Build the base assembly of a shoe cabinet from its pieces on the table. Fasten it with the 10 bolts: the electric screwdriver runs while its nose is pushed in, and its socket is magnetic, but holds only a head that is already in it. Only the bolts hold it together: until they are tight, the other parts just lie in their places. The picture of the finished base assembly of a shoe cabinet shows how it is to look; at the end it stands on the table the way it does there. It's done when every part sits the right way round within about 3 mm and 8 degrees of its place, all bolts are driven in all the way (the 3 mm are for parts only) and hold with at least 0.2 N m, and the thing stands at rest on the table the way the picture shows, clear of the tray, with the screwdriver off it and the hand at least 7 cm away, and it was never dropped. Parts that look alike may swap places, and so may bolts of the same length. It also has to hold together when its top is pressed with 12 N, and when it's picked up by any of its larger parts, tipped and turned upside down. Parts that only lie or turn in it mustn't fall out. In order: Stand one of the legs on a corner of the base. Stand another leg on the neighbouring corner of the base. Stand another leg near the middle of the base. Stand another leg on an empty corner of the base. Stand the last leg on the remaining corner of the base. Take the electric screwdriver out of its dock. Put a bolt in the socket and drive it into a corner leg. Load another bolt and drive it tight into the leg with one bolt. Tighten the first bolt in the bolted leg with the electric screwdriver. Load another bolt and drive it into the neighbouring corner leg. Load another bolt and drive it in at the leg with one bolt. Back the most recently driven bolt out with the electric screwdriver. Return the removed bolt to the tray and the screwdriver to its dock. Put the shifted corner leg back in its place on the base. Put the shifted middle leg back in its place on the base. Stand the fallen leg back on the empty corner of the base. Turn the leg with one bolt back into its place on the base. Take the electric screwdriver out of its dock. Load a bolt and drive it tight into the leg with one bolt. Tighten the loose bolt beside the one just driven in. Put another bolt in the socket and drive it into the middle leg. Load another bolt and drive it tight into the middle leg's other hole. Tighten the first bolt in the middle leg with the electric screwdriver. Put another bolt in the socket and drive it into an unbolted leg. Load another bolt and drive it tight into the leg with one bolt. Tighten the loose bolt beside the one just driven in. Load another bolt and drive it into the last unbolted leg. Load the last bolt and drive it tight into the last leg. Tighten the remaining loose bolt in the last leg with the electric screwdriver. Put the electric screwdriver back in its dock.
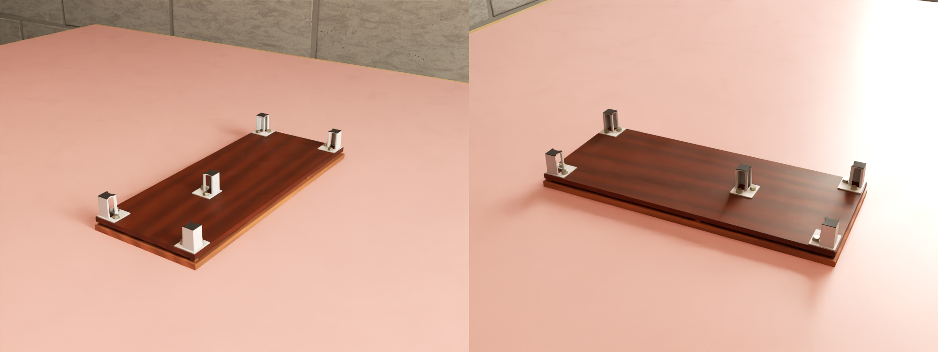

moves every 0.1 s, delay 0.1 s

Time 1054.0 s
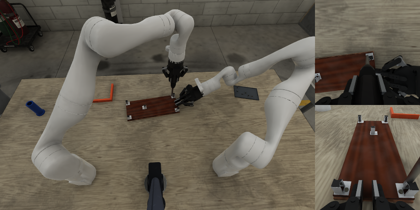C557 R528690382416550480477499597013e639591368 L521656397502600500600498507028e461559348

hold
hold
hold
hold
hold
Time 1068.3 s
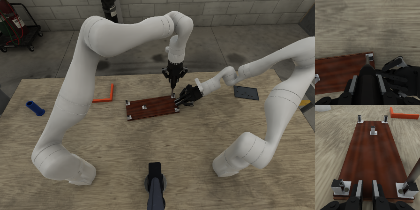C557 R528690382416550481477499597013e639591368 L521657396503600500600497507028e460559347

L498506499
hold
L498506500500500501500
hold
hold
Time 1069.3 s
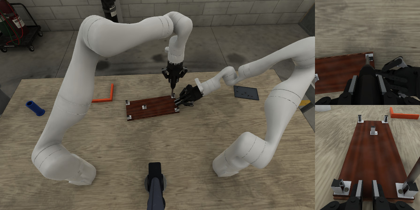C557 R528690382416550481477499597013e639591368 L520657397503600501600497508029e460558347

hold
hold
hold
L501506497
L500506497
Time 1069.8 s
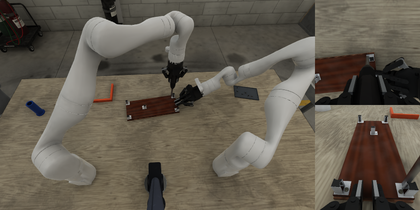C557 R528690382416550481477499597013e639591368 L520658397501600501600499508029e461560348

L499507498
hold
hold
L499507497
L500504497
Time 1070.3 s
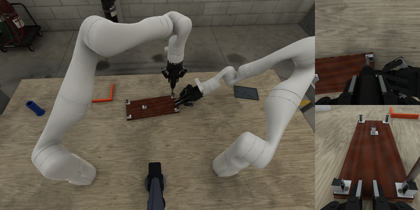C557 R528690382416550481477499597013e639591368 L520658397504600500600496507029e460559348

L501502497
L501498497
L502499497
hold
hold
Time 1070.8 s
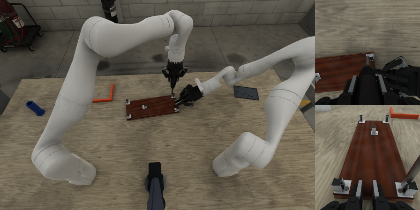C557 R528690382416550481477499597013e639591368 L520657397502600499600498507029e461559348

hold
hold
hold
hold
hold
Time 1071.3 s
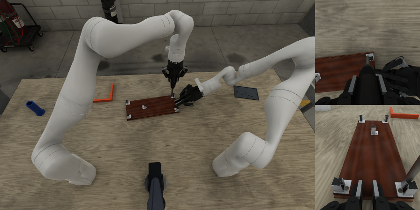C557 R528690382416550481477499597013e639591368 L520657397502600500600498507029e461560348

hold
hold
L501501499
hold
hold
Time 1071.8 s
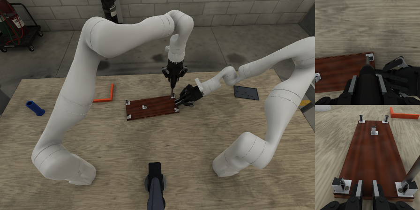C557 R528690382416550481477499597013e639591368 L520657397502600500600498507029e461560348

hold
L500503497
L499505497
L499507497
L499507498
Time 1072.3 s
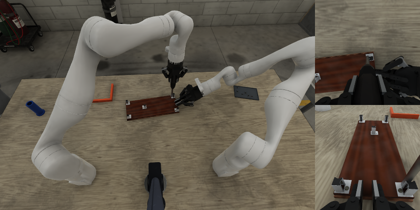C557 R528690382416550481477499597013e639591368 L520657397502600500600498507028e461559348

hold
L500506498
hold
hold
hold
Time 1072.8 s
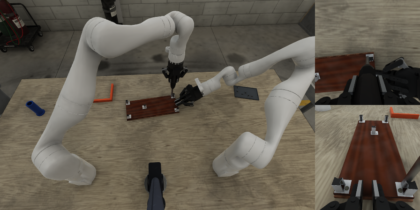C557 R528690382416550481477499597013e639591368 L521658397501600500600499508029e462560348

hold
hold
L499507498
L499506498
L499505498
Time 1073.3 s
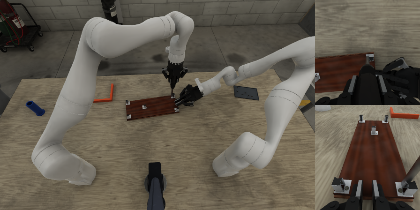C557 R528690382416550481477499597013e639591368 L520658397501600500600499508030e462560348

L500501498
L500498499
L500499500
hold
L500500499
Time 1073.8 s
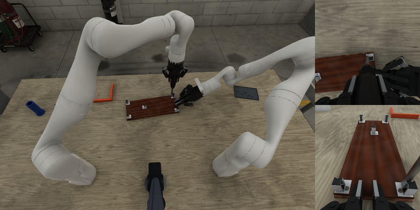C557 R528690382416550481477499597013e639591368 L520657397501600499600499507030e462560348

hold
hold
hold
hold
hold
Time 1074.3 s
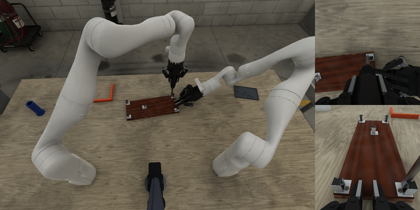C557 R528690382416550481477499597013e639591368 L520657397501600499600499507030e462560348

hold
hold
hold
hold
hold
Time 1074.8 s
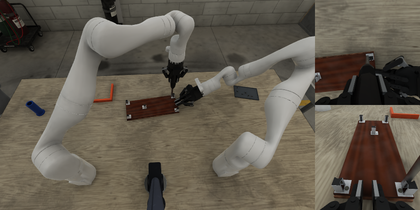C557 R528690382416550481477499597013e639591368 L520657397501600499600499507030e462560348

hold
L500499500
L500498500
L500496500
L500493500
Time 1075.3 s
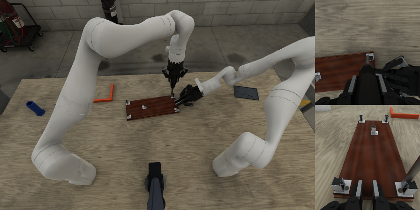C557 R528690382416550481477499597013e639591368 L520657397501600499600499507030e462560348

L500490500
L499488500
L499485500
L500483500e494495499
L502482500
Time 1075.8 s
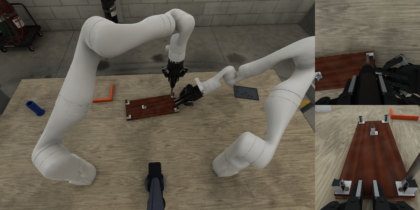C557 R527688382415550481477499597013e639591368 L520654396500600500600500506029e461559347

L504482499
L507481498
L510480496
L510481496
L509481497
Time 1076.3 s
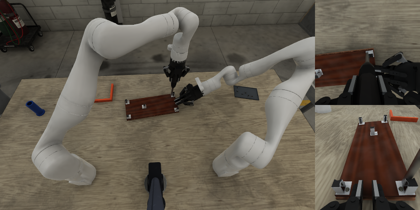C557 R528688382415549481477498597013e640591368 L522653394499600500600501507029e463560347

hold
L507482498
hold
hold
hold
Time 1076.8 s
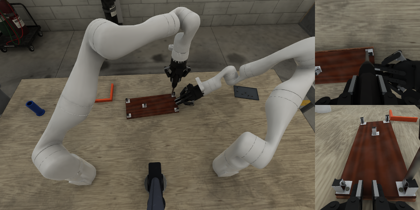C557 R528688382415549481477498597013e640590367 L523652394498600499600502507029e463560346

hold
hold
hold
hold
L504486501
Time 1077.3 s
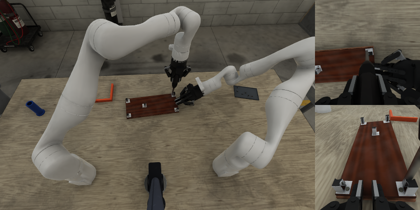C557 R528688382415549481477498597013e640590367 L523652393498600498600502507029e464560347

L504485501
hold
hold
hold
L504486500
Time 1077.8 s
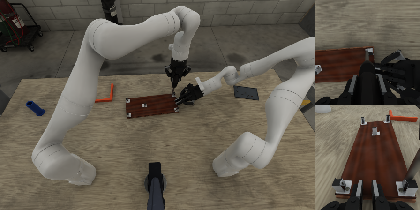C557 R528688382415550481477498597013e640590367 L523652394499600498600501507029e463560347

hold
hold
hold
hold
hold
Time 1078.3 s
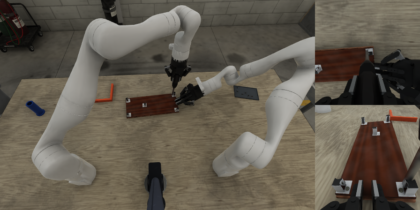C557 R528688382415549481477498597013e640590367 L523651393499600499600501507028e464560346

hold
hold
hold
hold
hold
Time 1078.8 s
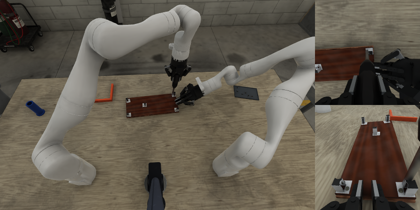C557 R528688382415550481477498597013e640590367 L523651393499600499600501507028e463560346

hold
hold
hold
hold
hold
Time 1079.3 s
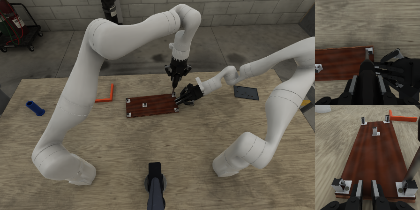C557 R528688382415549481477498597013e640590367 L523650393499600498600501507028e463560346

hold
hold
hold
hold
hold
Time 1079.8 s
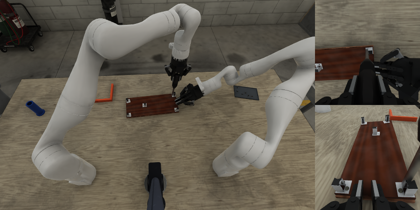C557 R528688382415550481477498597013e640590367 L523650393499600498600501507028e463560347

hold
hold
hold
hold
hold
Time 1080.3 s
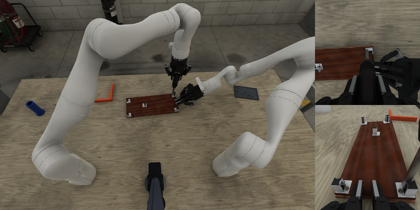C557 R528688382415550481477498597013e640590367 L523650394499600498600501507028e463560346

hold
hold
hold
hold
hold
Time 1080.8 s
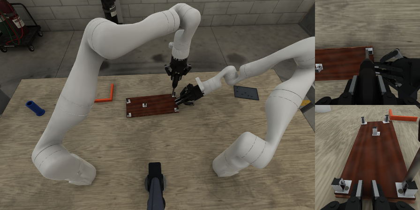C557 R528688382415550481477498597013e640590367 L523650394499600499600501507028e463560346

hold
hold
hold
hold
hold
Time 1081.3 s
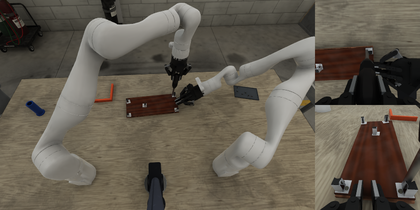C557 R528688382415550481477498597013e640590367 L523649394499600499600501507027e463559346

hold
hold
hold
hold
hold
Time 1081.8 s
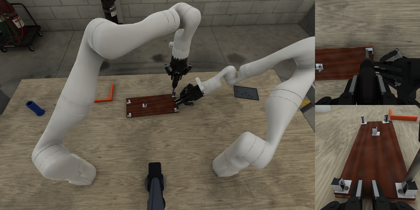C557 R528688382415550481477498597013e640590367 L523649394499600499600501507028e463560346

hold
hold
hold
hold
hold
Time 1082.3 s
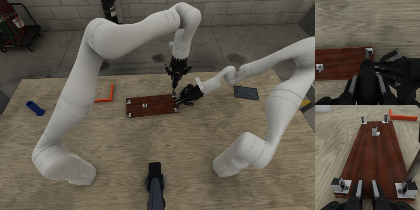C557 R528688382415550481477498597013e640590367 L523649394499600499600501507028e463559346

hold
hold
hold
hold
hold
